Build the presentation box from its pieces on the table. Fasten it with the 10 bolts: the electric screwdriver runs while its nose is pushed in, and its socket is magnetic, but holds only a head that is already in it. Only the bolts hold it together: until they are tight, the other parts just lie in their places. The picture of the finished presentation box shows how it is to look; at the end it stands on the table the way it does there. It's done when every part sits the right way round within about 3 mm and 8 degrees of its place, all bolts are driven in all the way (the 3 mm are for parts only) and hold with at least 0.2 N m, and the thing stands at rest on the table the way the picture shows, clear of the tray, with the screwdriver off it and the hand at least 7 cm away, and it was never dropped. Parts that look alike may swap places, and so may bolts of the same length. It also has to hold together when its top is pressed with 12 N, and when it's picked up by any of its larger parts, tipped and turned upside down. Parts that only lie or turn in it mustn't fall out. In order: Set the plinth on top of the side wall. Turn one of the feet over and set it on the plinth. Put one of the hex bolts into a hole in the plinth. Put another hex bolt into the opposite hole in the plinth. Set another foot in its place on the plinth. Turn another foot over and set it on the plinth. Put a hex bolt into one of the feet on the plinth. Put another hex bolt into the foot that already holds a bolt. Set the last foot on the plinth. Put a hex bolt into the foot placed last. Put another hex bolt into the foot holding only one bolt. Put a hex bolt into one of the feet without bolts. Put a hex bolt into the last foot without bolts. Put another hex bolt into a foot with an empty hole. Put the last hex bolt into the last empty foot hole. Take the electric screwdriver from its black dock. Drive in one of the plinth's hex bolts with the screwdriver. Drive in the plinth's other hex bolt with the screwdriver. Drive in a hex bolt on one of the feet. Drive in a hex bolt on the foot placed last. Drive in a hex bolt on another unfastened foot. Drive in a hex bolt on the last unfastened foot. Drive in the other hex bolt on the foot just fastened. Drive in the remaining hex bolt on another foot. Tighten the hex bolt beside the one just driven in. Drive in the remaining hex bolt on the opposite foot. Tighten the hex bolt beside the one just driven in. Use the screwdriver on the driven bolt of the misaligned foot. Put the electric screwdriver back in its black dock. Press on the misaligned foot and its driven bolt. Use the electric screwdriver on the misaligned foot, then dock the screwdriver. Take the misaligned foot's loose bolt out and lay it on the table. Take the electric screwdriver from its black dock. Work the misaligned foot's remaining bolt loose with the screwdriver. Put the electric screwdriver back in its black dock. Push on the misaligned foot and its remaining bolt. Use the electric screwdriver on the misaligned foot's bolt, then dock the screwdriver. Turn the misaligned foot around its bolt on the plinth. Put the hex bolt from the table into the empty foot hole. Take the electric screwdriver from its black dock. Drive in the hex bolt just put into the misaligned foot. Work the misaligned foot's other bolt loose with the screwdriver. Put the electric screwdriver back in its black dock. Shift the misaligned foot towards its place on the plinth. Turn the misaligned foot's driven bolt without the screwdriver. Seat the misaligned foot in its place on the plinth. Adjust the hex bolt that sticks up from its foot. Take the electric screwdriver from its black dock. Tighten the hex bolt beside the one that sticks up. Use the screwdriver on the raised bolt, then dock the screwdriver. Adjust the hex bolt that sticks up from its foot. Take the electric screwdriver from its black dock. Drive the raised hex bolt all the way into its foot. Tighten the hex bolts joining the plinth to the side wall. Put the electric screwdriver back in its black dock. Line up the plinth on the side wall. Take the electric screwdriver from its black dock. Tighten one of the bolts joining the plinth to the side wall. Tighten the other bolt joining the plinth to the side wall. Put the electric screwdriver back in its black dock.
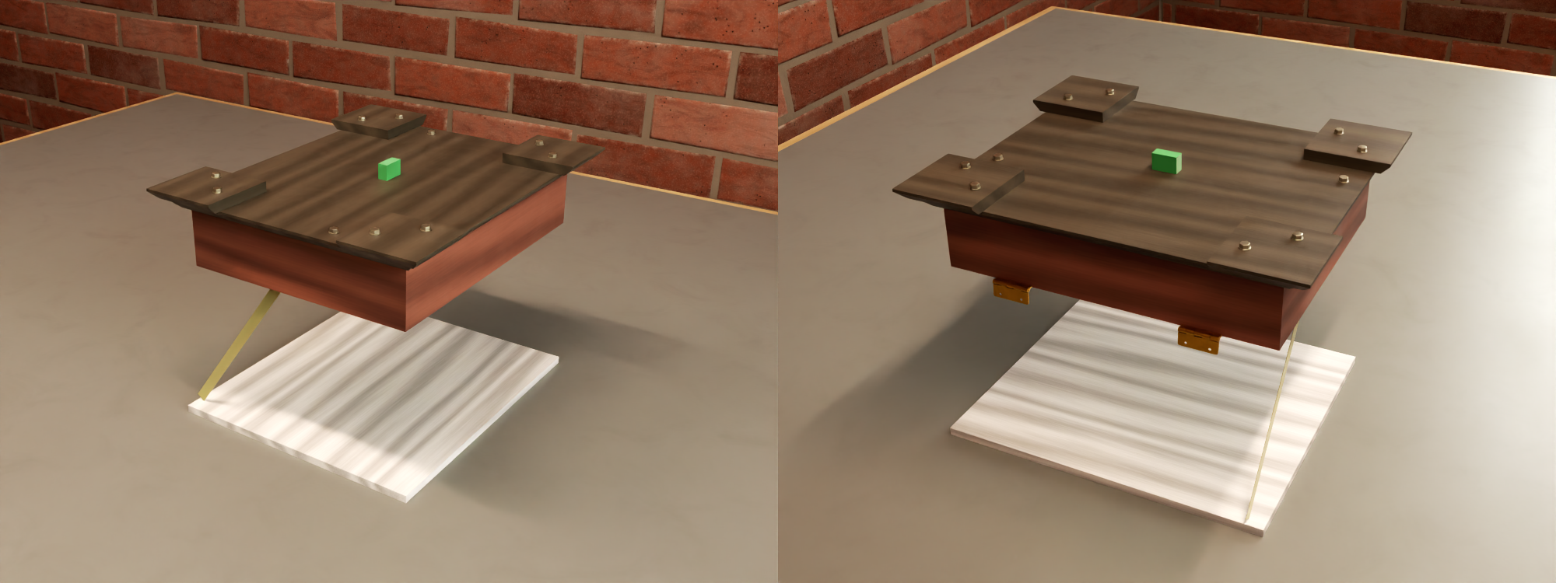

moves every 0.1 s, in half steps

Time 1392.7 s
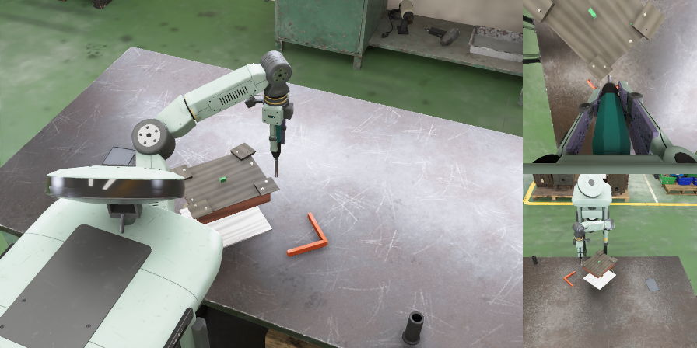C544 R503772573501600499527501596027e427741537

R428496579500472500500
R428498579502470502500
R429498581502464502500
R430500579502458500500
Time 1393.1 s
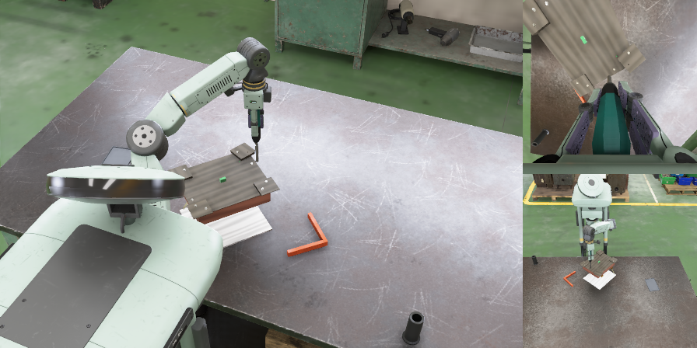C544 R490772588500600499507501600027e423742537

R439498569500454500500
R451498557500452500500
R465496543502454502500
R474496529502460502500
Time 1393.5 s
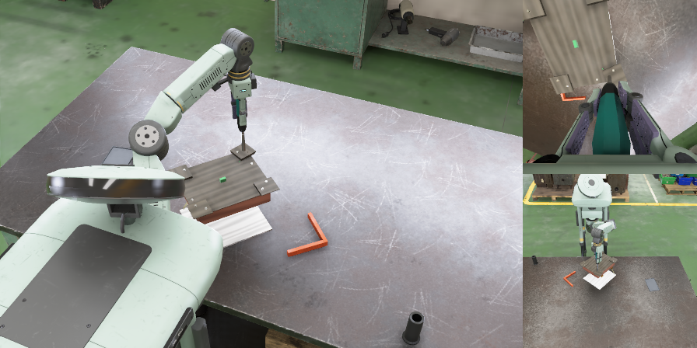C544 R479772601500600499471501596027e424743537

R486496515502474500500
R493498507500486500500
R496498503500494500500
hold
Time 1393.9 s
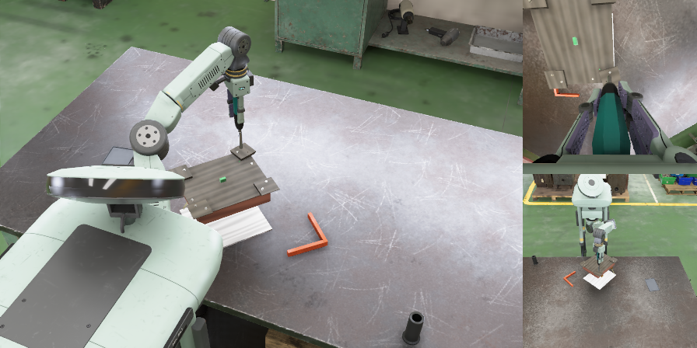C544 R477772603500600499462501592027e424743537

hold
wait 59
R498500498
R495502497
R491504495502500502500
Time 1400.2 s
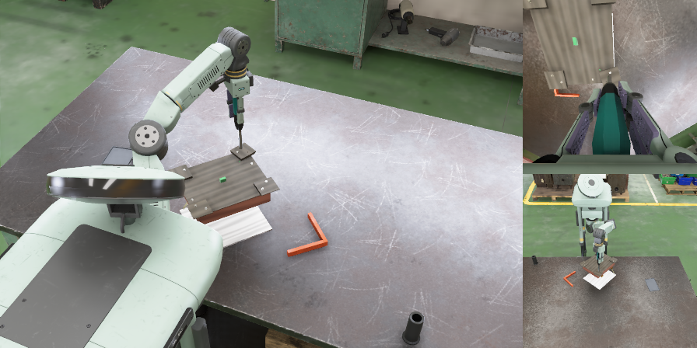C544 R477772602500600500462501592027e423743537

R489506494
R491506495
R493506497
R498504498
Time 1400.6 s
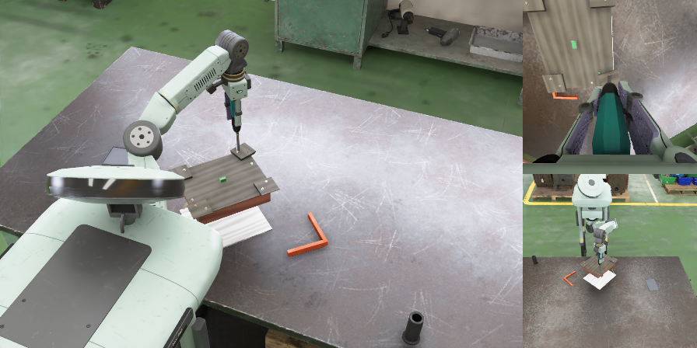C544 R475774602500600501462499592027e420743536

R500504498
R500502500
R500502500
R500502500
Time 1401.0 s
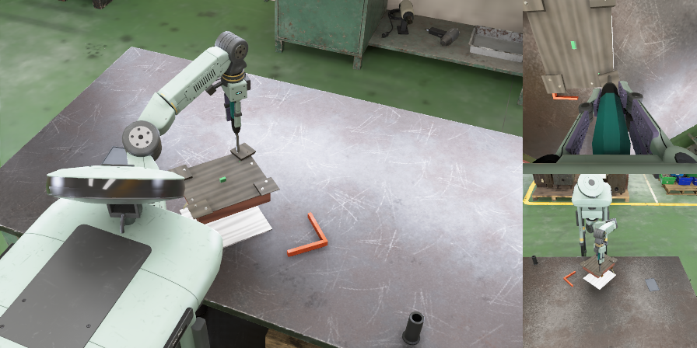C544 R475774601500600501462499592027e420743536

R500504500
hold
hold
hold
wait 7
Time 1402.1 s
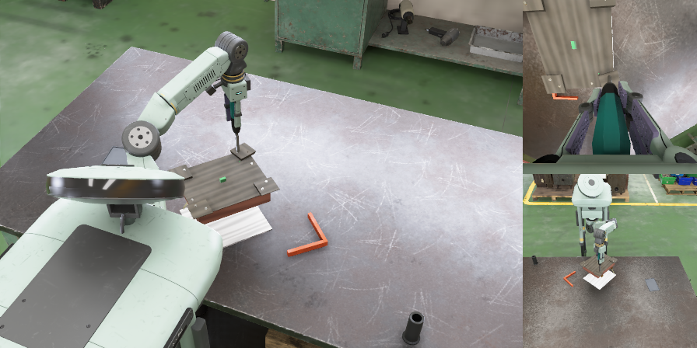C544 R475774601500600501462499592027e420743536

R502504502500514502500
R502504502500532502500
R502504500500546500500
R500504500500550498500e491516508
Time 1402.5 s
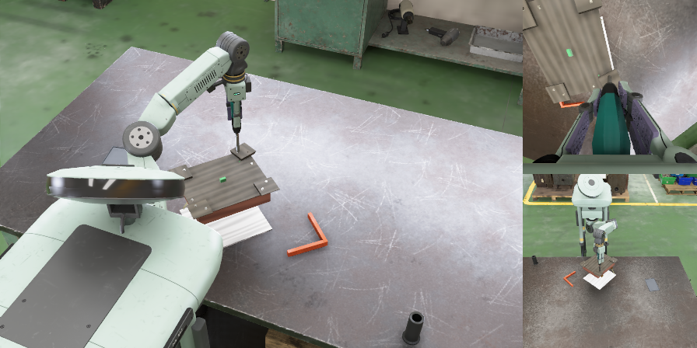C544 R475774601499600501484499599027e420744537

R498504498500550498500
R498504500498550500500
R498504500498550500500
R498504502498550500500
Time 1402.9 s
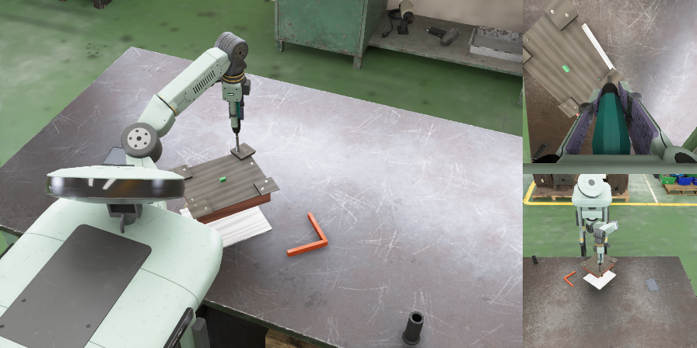C544 R475774602500600502519498598027e419746538

R500504502498548500500
R500504502498550500500
R502504502498550500500
R502504500500550500500
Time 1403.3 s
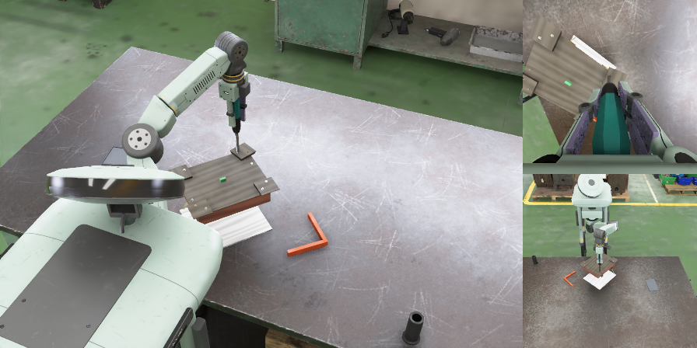C544 R475774602500600501551499586027e419747539

R502504500500550500500
R500504500500550498500
R500504500498536498500
hold
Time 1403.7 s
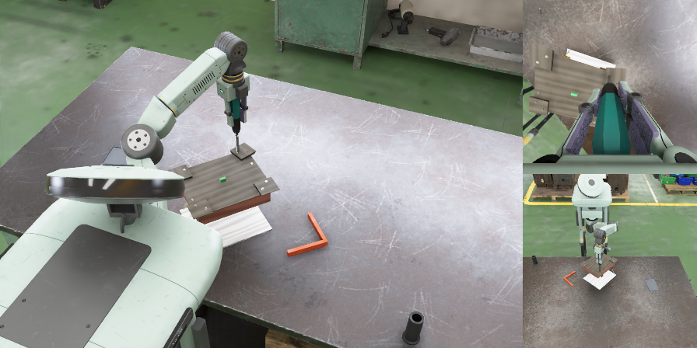C544 R475775602501600501573499568027e419748539

R502502500498504500500
hold
hold
hold
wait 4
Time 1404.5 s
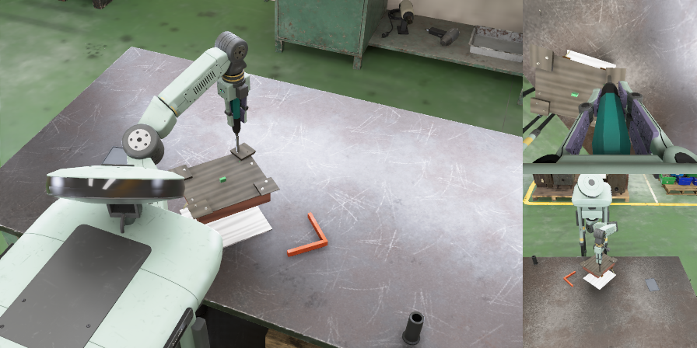C544 R475774602500600501573499568027e419748539

hold
hold
hold
hold
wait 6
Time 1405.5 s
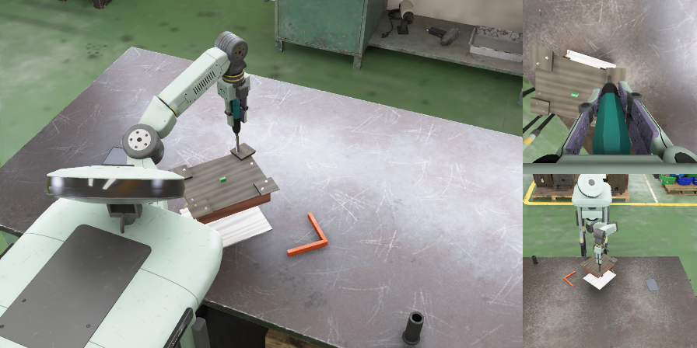C544 R475774602500600501573499568027e419748539

hold
hold
hold
hold
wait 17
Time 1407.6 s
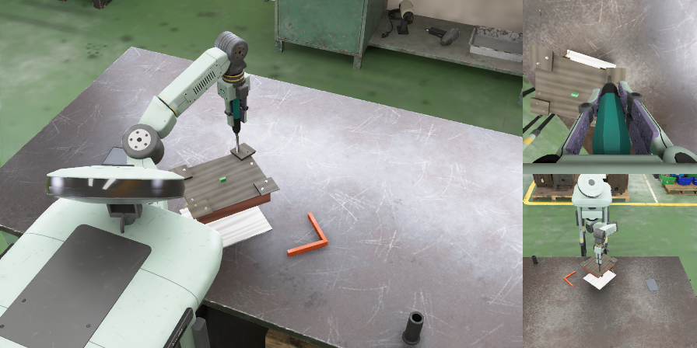C544 R475774602500600501573499568027e419748539

hold
hold
hold
hold
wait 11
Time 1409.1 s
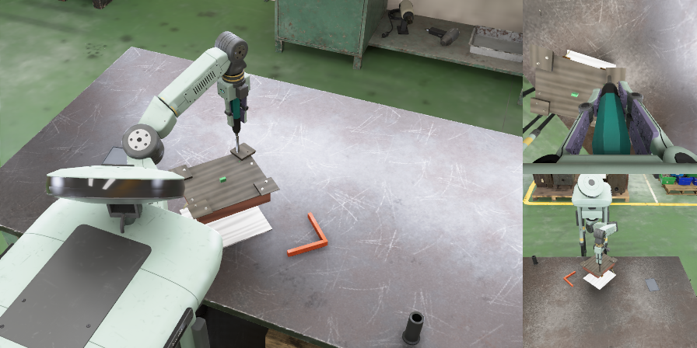C544 R475774602500600501573499568027e419748539

R502502500500512500500
R502502500500530500500
R502502498500544498500
R502500498500548498500
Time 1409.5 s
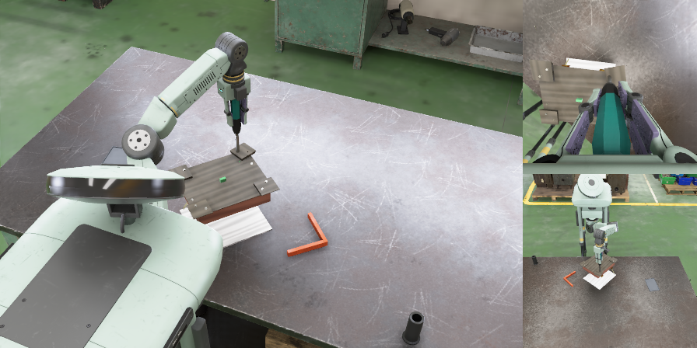C544 R475775602500600502587499550027e419749539

R500498498498548498500
R500498498498550498500
R498498498498548498500
R498498500498548500500
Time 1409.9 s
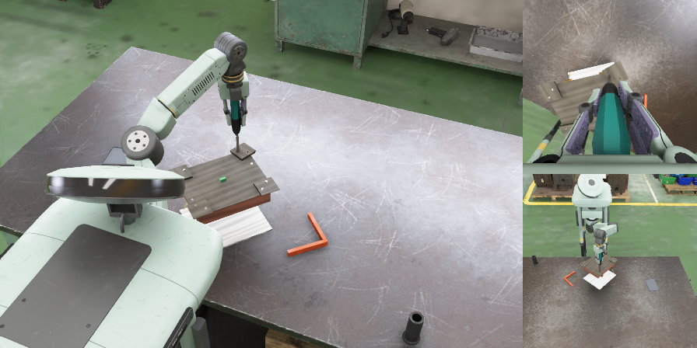C544 R475775602501600501598498518027e418750540

R498498502498550500500
R500498502498548500500
R502498502500548500500
R504498499500548500500
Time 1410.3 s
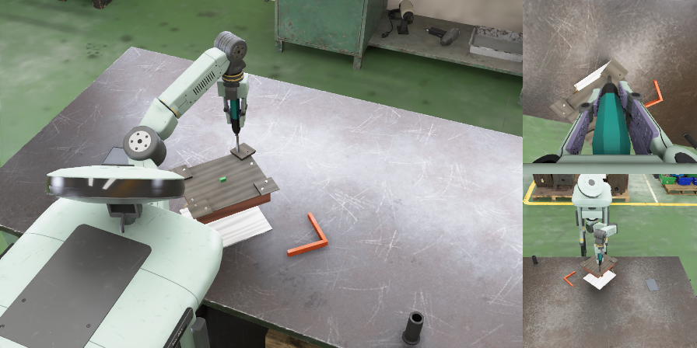C544 R476775602501600500598499483027e420751541

R504498499500550500500
R502498498500548500500
R500498498500538498500
R500498498500520498500
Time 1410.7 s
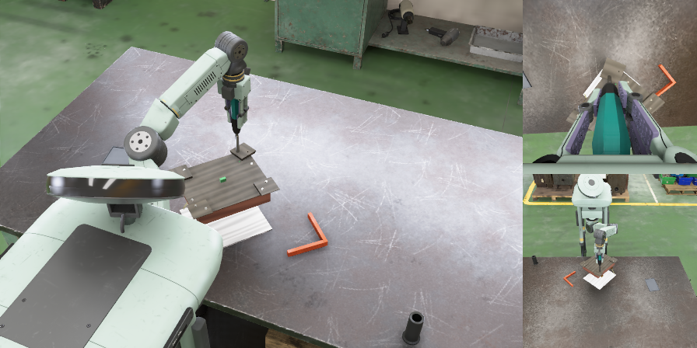C544 R476775602501600500589499455027e420752541

hold
R500498498
hold
hold
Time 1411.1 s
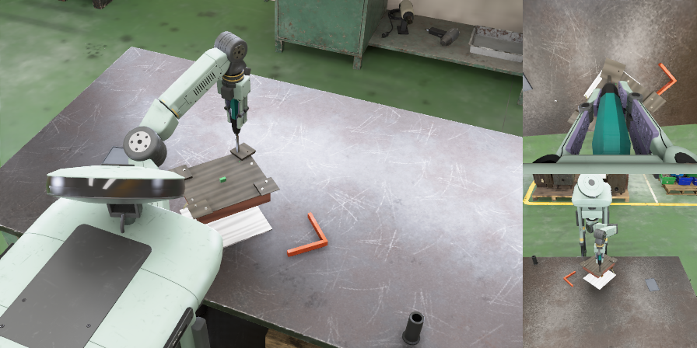C544 R476775602502600500589499454027e420752541

hold
hold
hold
hold
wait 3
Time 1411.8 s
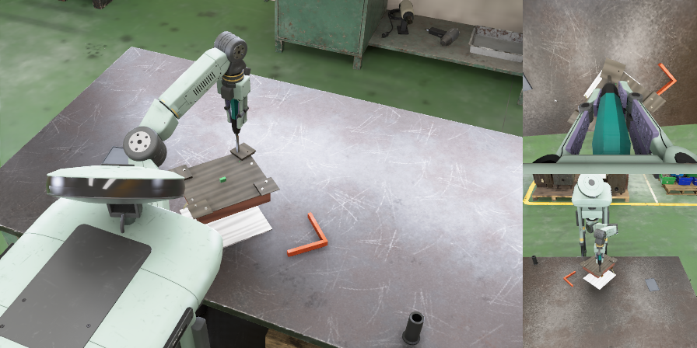C544 R476775602502600500589499454027e420752541

hold
hold
hold
hold
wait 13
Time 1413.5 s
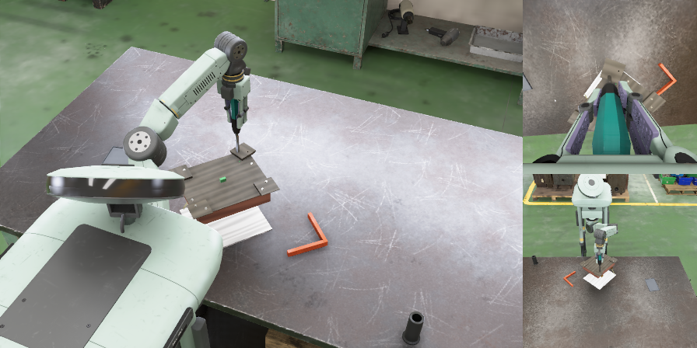C544 R476775602502600500589499454027e420752541

hold
hold
hold
hold
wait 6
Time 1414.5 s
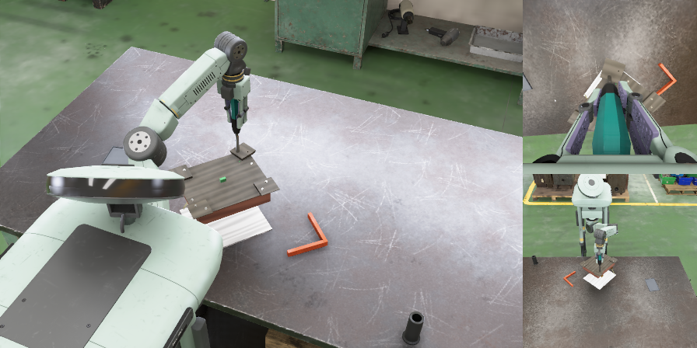C544 R476775602502600500589499454027e420752541

hold
hold
hold
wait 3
R500498500498502500500
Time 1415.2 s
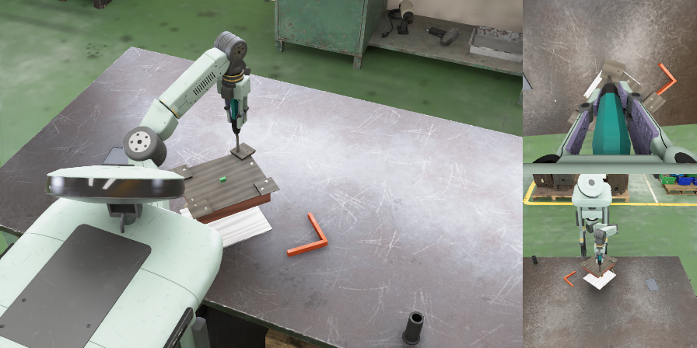C544 R476775602502600500589499454027e420752541

R500500500498538500500
R502500498500580500500
R502500498500574500500
hold
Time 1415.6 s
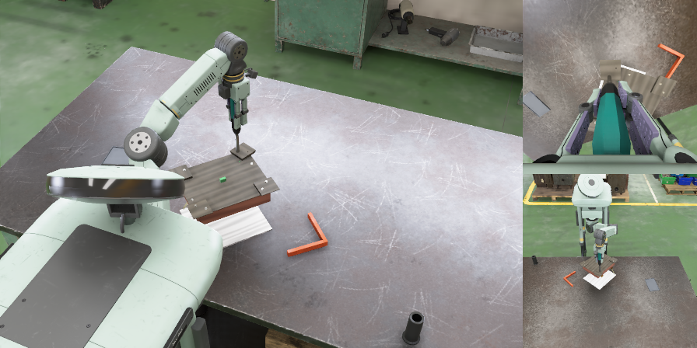C544 R476775602501600500565499424027e420753542

R500500500498508500500
hold
hold
hold
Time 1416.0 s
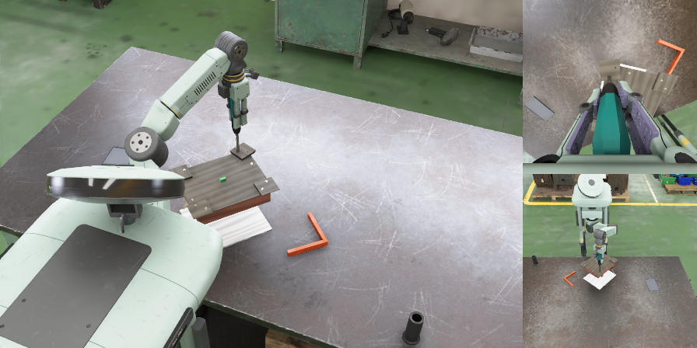C544 R476775602501600500562499422027e420753542

hold
hold
hold
hold
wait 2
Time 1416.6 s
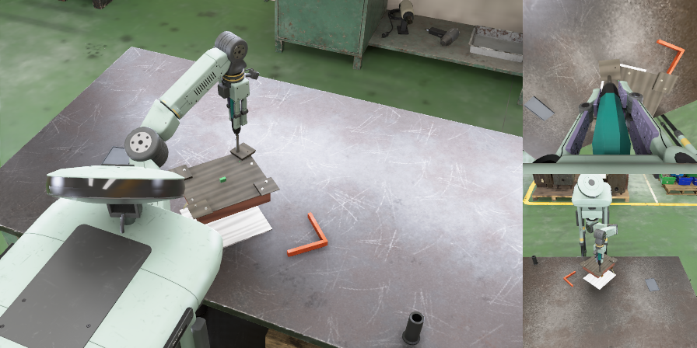C544 R476775602501600500562499422027e420753542

R500502500
R500514500
R500518500
R500502500
R500490500
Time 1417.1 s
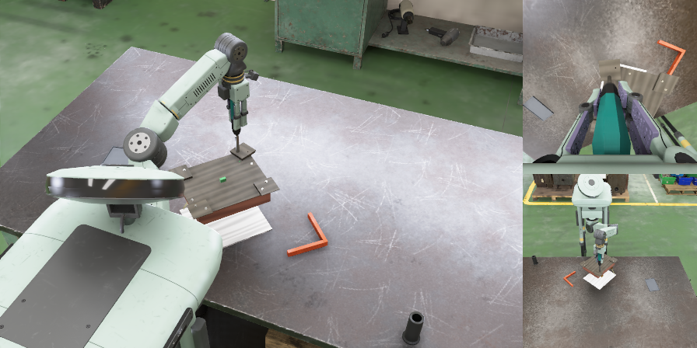C544 R476775602502600500563499422027e420753542

R500494500498502500500
hold
hold
hold
